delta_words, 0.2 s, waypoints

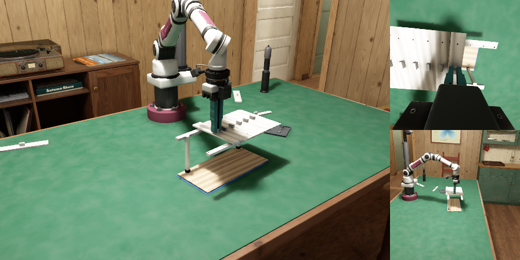R 63 415 938, 0 100 0, -74 0 -67, 7. Camera 570, 0 41 91, 100 0 0

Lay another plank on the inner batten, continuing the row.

R down 2 cw 1 close 7
